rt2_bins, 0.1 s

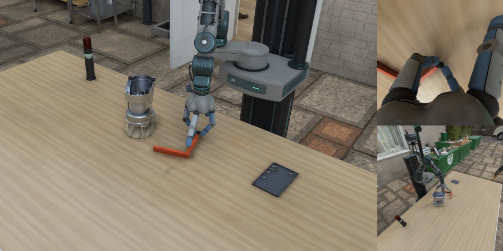R 458 17 29, 6 2 -100, -32 95 0, 15, tips 0 -16 157, 121 0 141, 0 18 157, -122 0 140. Base. Camera 1530 742 888, -68 -49 -54, -60 80 3

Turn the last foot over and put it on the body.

0 128 128 128 128 128 128 237 128 128 128 128 128 128 128 128 128 128 128 128 128 128 128
